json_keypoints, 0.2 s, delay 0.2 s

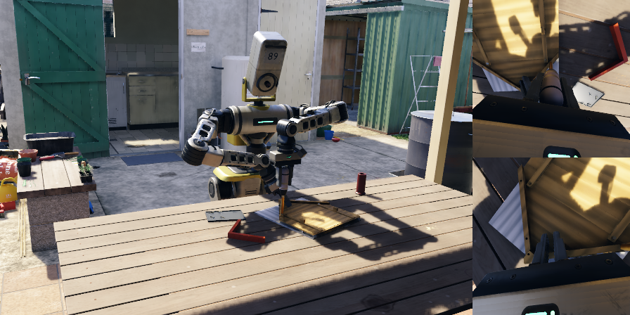R 329 6 35, 24 52 -82, 90 -43 0, 11. L 420 -74 159, 0 0 -100, 0 -100 0, 32. Base. Camera 1786 -891 666, -88 40 -25, 41 91 3
{"right": {"points": [299.2, -56.5, 133.6, 314.5, 12.4, 35.4, 342.6, -0.9, 35.3]}, "left": {"points": [420.3, -74.2, 279.4, 420.1, -99.8, 159.3, 420.0, -47.6, 159.5]}, "base": [0.0, 0.0, 0.000]}

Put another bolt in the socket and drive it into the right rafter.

{"right": {"points": [299.9, -56.4, 132.9, 315.0, 12.5, 34.6, 343.0, -0.8, 34.5]}, "left": {"points": [420.6, -74.0, 274.2, 420.4, -94.5, 154.1, 420.4, -52.3, 154.3]}}
